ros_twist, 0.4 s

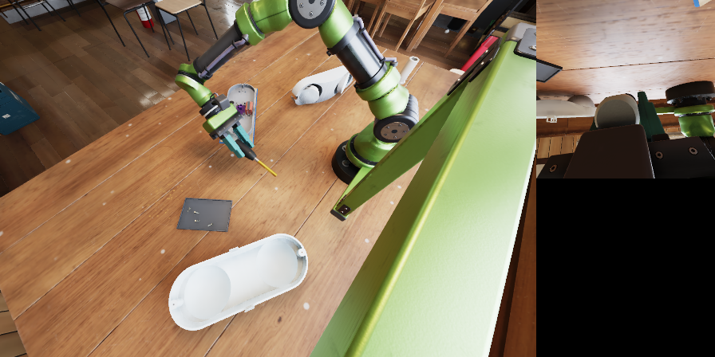R 288 244 99, -72 -2 -69, 9 -99 -7, 34. Camera 21 451 527, 30 -36 -88, -77 -64 0

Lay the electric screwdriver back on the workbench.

twist: {linear: {x: -0.086, y: 0.107, z: -0.083}, angular: {x: -0.16, y: 0.61, z: -0.16}}
gripper: {position: 0.000}
